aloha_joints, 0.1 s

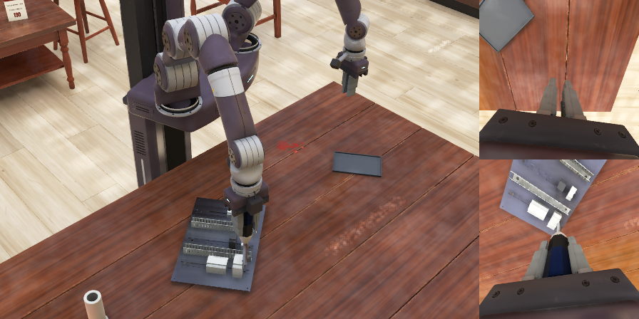R joints 38 31 20 86 0 43 -8, 409 -457 177, 0 0 -100, 50 87 0, 33. L joints 10 26 16 110 1 28 49, 413 252 152, 0 0 -100, -87 50 -1, 13. Torso joints 700. Base. Camera 860 -1362 1218, -35 68 -64, 89 46 1
[0.178, 0.455, 0.280, 1.924, 0.010, 0.484, 0.864, 0.14, 0.656, 0.532, 0.354, 1.495, 0.002, 0.757, -0.136, 0.35, 0.700, 0.000, 0.000, 0.000]

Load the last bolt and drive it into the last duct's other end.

[0.179, 0.455, 0.280, 1.925, 0.010, 0.483, 0.863, 0.14, 0.657, 0.539, 0.359, 1.493, 0.002, 0.747, -0.136, 0.00, 0.700, 0.000, 0.000, 0.001]
